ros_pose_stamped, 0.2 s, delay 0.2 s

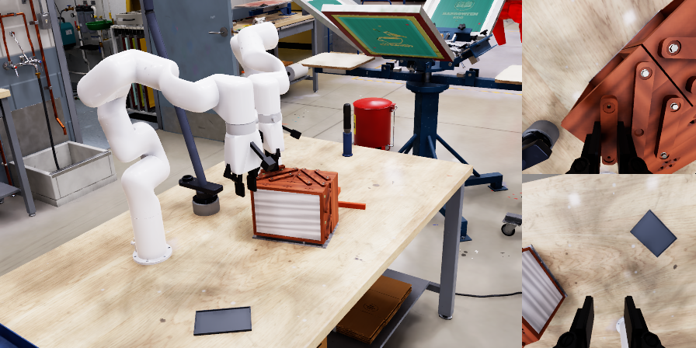R 450 -300 320, 0 0 -100, -18 -98 0, 34. L 285 44 228, 0 0 -100, 87 -50 0, 16. Camera 1299 -1315 907, -57 73 -39, 80 59 -7
right_pose: {position: {x: 0.4499, y: -0.2998, z: 0.3205}, orientation: {x: 0.996, y: -0.089, z: -0.002, w: 0.001}}
right_gripper: {position: 0.0340}
left_pose: {position: {x: 0.2847, y: 0.0443, z: 0.2276}, orientation: {x: -0.865, y: -0.502, z: 0.000, w: 0.002}}
left_gripper: {position: 0.0163}

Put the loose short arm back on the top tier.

right_pose: {position: {x: 0.4498, y: -0.2999, z: 0.3205}, orientation: {x: 0.996, y: -0.089, z: -0.002, w: 0.001}}
left_pose: {position: {x: 0.2847, y: 0.0446, z: 0.2211}, orientation: {x: -0.865, y: -0.502, z: 0.000, w: 0.002}}
left_gripper: {position: 0.0139}
